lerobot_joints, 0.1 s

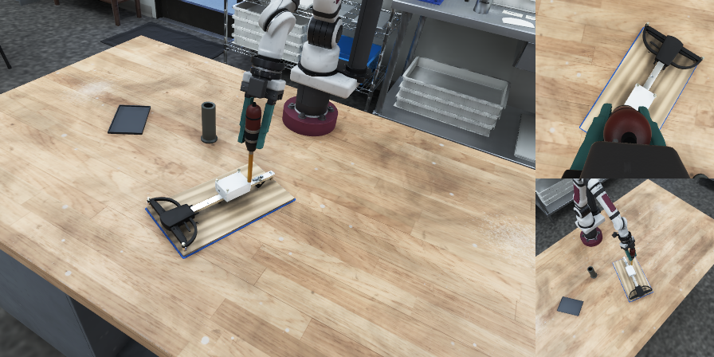R joints -4 14 118 -7 31 -11, 416 30 942, 36 3 -93, 9 -100 0, 32. Camera 1030 378 1448, -68 -33 -66, -50 86 8
{"j1.pos": -3.8, "j2.pos": 14.0, "j3.pos": 118.0, "j4.pos": -6.5, "j5.pos": 31.3, "j6.pos": -10.6, "grip.pos": 40}

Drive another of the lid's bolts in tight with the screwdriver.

{"j1.pos": -3.9, "j2.pos": 14.5, "j3.pos": 118.0, "j4.pos": -6.9, "j5.pos": 31.1, "j6.pos": -10.1, "grip.pos": 28}
